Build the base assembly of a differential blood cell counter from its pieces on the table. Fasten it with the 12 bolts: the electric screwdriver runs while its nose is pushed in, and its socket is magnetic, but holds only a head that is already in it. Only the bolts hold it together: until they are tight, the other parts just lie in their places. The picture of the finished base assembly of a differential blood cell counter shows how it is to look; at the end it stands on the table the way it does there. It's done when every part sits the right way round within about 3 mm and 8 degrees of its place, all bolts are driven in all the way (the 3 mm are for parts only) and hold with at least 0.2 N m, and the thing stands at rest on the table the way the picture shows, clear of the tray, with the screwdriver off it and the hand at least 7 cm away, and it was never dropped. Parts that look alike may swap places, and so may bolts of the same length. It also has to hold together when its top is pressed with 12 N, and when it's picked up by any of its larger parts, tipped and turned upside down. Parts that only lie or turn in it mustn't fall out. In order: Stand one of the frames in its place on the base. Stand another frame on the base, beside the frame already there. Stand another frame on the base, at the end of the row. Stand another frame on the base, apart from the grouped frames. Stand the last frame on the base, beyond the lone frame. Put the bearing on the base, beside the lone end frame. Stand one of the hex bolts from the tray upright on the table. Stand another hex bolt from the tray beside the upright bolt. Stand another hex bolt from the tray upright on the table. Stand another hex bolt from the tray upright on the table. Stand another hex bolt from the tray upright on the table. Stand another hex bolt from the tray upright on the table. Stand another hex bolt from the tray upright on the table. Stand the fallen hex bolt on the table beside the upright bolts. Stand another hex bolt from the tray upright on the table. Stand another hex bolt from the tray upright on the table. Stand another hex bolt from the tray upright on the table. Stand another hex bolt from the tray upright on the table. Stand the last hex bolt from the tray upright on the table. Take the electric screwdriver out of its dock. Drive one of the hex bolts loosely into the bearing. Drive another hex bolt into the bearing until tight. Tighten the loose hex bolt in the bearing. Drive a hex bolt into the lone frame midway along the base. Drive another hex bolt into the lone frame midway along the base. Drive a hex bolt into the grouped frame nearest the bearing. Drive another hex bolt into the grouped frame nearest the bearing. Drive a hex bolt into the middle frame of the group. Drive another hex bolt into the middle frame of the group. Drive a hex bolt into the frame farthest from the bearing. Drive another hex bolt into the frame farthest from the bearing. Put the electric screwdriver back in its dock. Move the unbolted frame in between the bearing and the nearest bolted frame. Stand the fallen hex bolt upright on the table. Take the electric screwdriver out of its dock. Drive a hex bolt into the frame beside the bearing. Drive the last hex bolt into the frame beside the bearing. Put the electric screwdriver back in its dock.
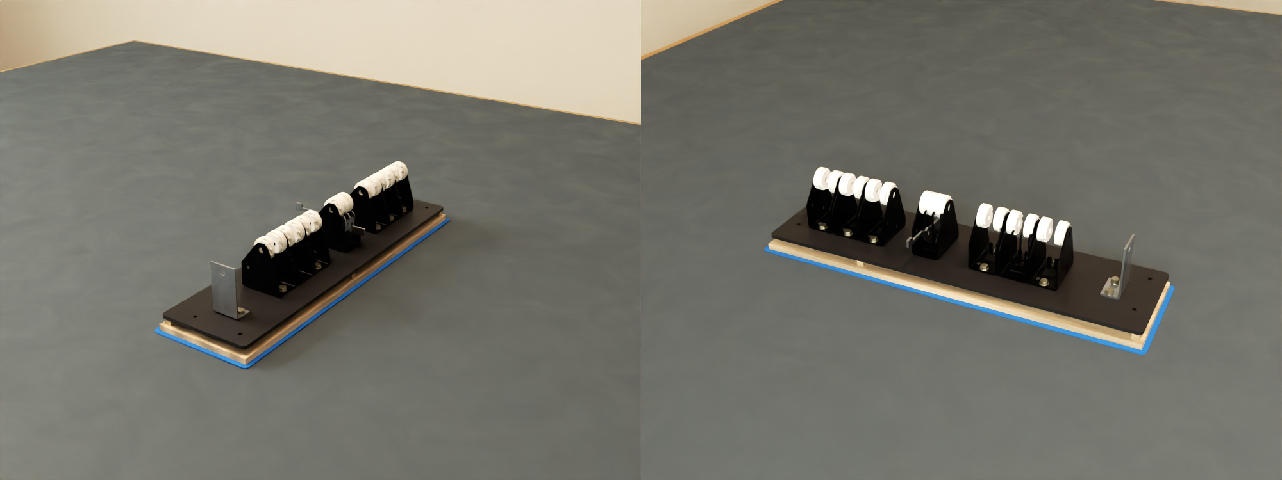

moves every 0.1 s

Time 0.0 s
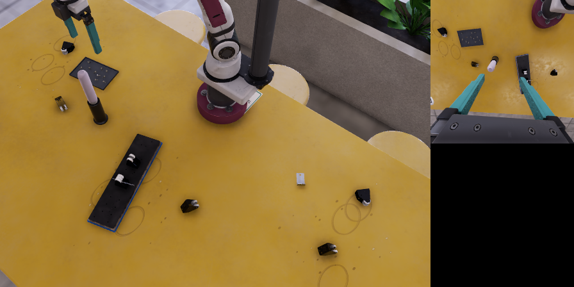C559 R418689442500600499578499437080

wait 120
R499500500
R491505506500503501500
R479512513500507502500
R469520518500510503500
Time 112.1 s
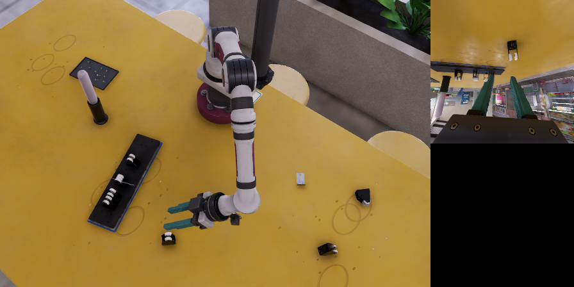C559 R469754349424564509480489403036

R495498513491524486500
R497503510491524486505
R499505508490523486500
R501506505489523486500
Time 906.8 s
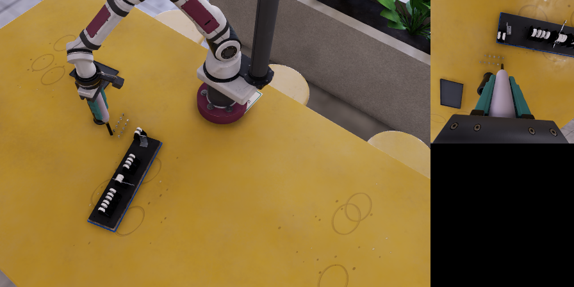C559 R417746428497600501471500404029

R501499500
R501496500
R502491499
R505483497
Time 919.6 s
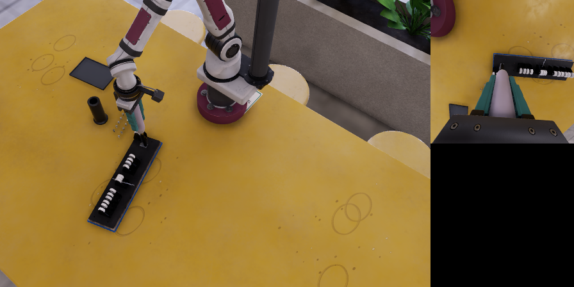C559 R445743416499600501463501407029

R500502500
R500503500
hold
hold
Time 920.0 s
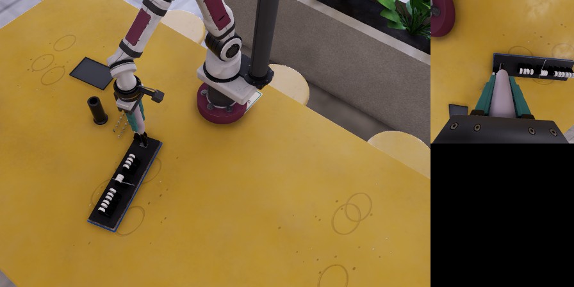C559 R445743416499600501463501407029

hold
R500502500
R500503500
hold
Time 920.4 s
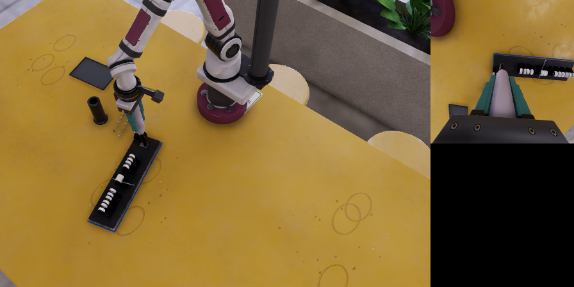C559 R445744416499600501463501407029

hold
hold
hold
R500503500
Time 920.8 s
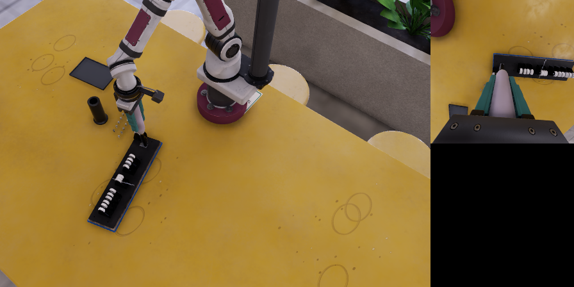C559 R445744416499600501463501407029

hold
hold
hold
hold
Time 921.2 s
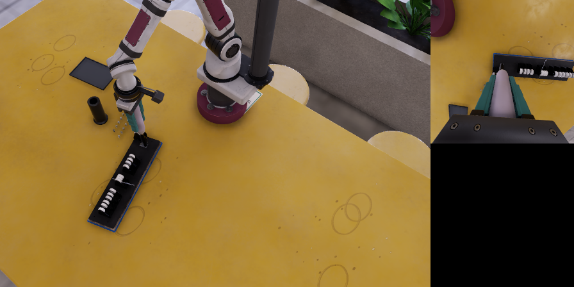C559 R445744416499600501463501407029

hold
R500503500
hold
hold
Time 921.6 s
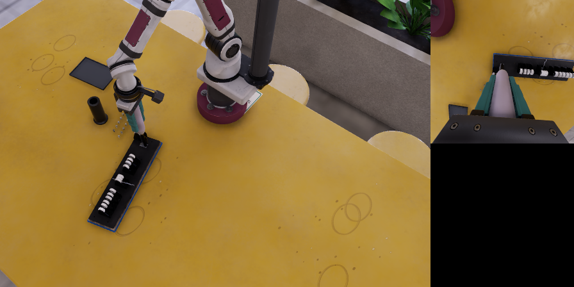C559 R445744416499600501463501407029

hold
hold
R500503500
hold
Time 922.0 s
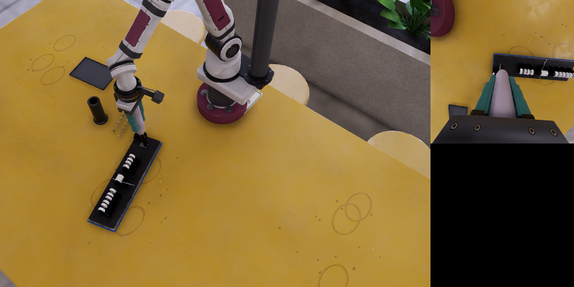C559 R445744416499600501463501407029

hold
hold
R500503500
hold
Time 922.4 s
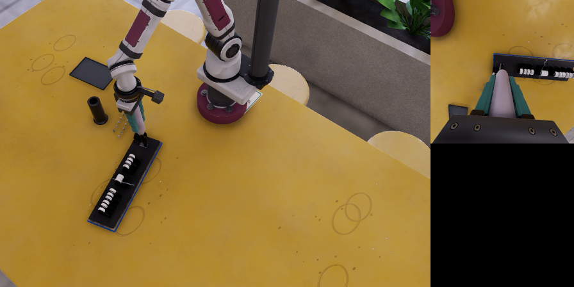C559 R445744416499600501463501407029

hold
hold
R500503500
hold
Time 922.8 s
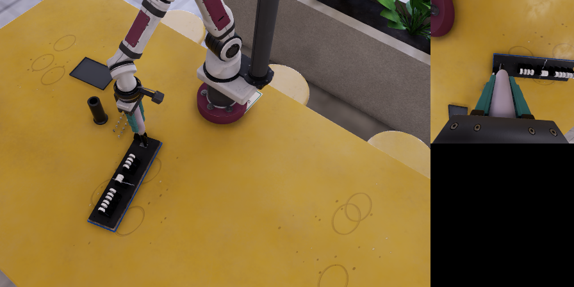C559 R445745416499600501463501407029

hold
hold
hold
R500503500
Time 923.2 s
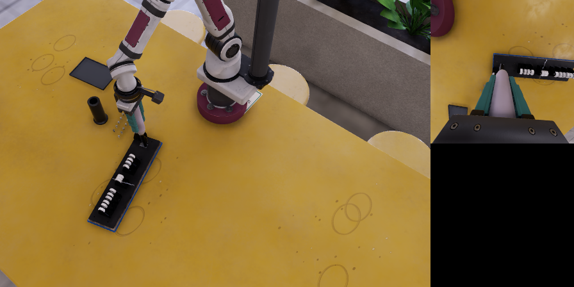C559 R445745416499600501463501407029

hold
hold
hold
hold
